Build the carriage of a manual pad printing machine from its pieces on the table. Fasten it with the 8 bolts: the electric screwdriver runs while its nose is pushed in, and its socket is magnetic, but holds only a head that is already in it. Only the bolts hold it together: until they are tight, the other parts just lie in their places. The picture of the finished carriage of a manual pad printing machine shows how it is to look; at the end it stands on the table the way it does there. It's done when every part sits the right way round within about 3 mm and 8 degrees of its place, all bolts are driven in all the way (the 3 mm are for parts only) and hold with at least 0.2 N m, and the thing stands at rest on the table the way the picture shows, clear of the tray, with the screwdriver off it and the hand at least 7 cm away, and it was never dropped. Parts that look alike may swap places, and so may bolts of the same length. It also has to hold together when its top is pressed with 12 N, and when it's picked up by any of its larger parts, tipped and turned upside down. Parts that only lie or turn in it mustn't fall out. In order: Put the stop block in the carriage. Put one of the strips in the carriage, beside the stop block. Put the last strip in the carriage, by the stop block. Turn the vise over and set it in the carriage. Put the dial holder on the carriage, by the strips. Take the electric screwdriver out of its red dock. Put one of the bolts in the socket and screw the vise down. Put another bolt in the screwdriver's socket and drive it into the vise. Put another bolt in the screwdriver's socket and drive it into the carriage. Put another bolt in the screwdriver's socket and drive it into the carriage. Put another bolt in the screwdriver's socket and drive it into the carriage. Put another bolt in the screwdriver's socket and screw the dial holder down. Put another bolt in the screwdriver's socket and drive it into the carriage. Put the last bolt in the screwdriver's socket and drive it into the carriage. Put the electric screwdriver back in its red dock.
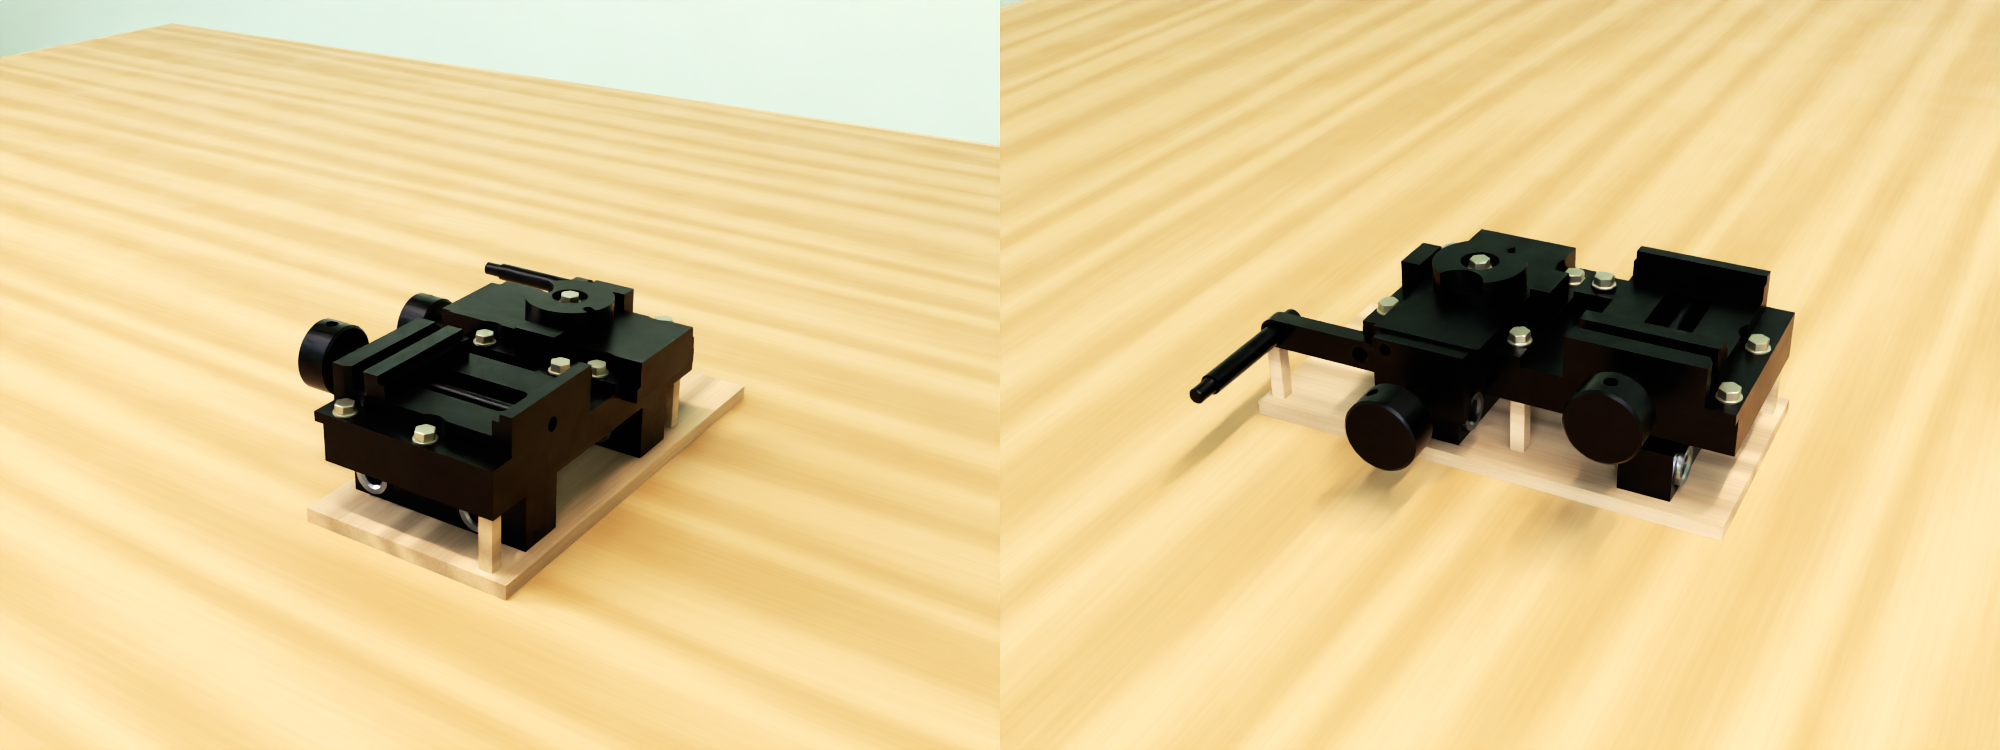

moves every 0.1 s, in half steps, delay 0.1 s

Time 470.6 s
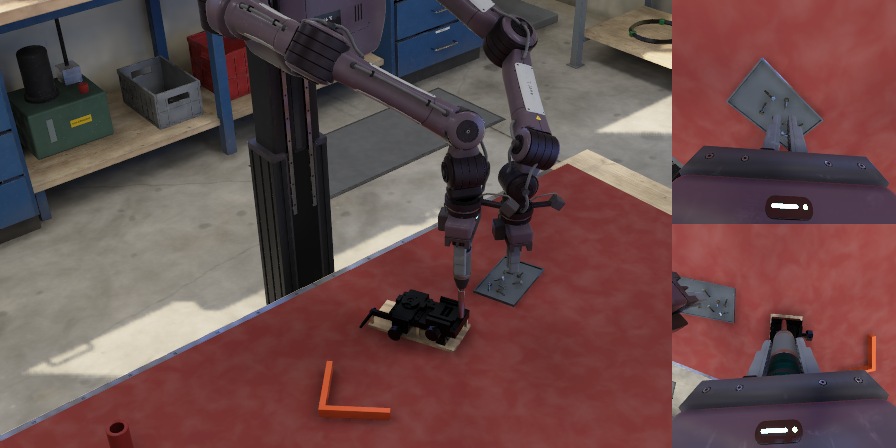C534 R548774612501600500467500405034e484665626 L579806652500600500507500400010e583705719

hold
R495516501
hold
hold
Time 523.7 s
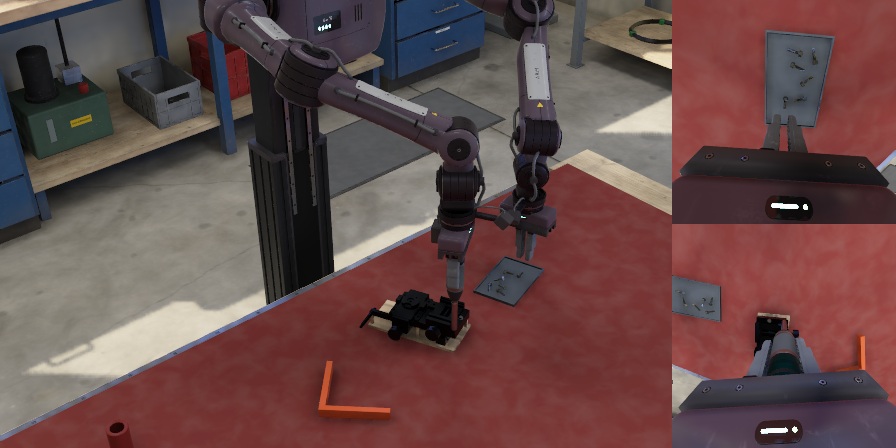C534 R543775604500600500468500405034e478674623 L587808662500600500419500559010e591692720

R496480500 L492536498
R495466501 L494530499
R493452503 L496522502
R493452507 L496514502
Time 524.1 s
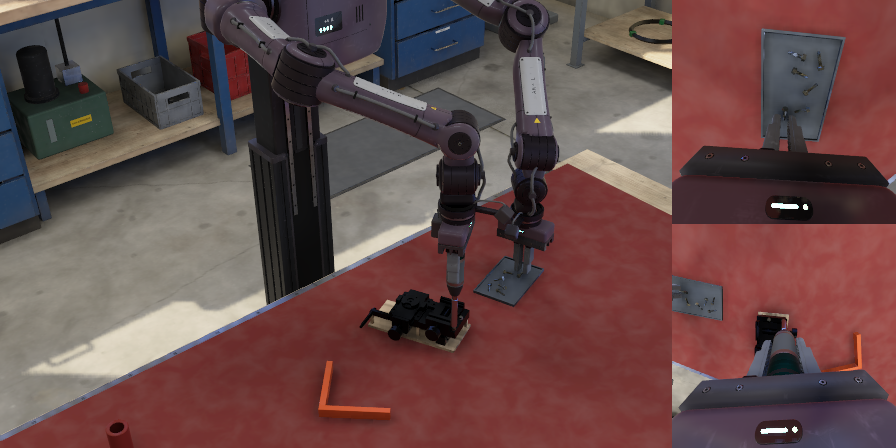C534 R543769604500600500468500405034e476670621 L587815661500600500419500558010e588696718

R495470504 L497508505
R496490502
hold
L500498500500500500490
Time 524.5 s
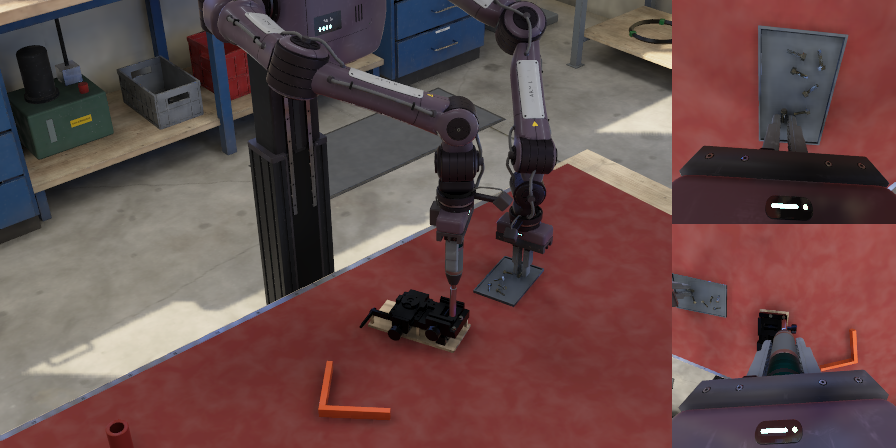C534 R543765604500600500468500405034e475669620 L587816661500600500419500558010e587697718

hold
hold
hold
hold
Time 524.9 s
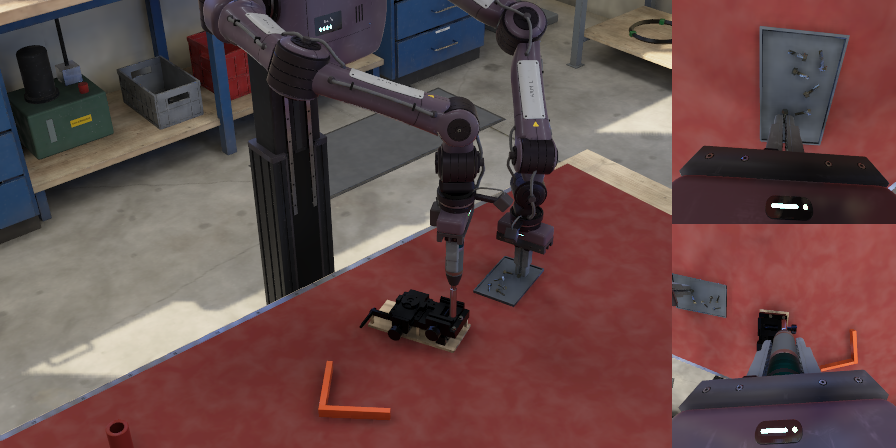C534 R543765604500600500468500405034e475669620 L587816661500600500419500558003e587697717

hold
hold
hold
L496498502
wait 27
L496494502498500499500
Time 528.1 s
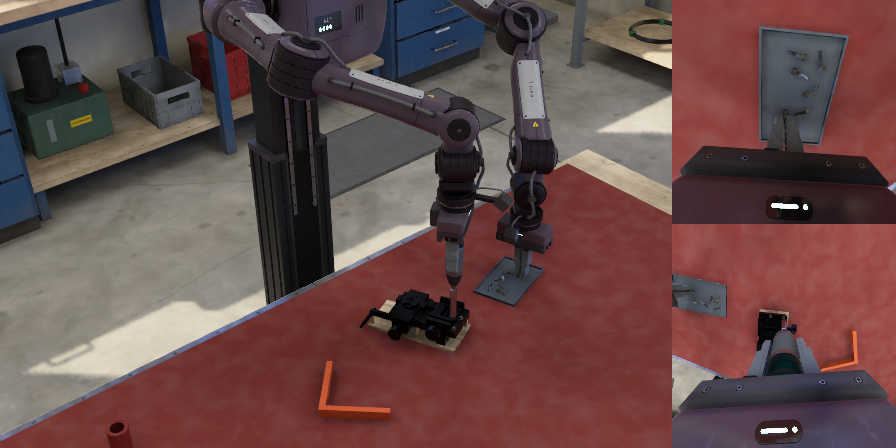C534 R543766604500600500468500405034e475669620 L587816661500600500419500558003e587697717

L487476502492500502500
R497492505 L477460500484496507500
R501472514 L461462495468492513500
R503450525e503472499 L450472490454490518500
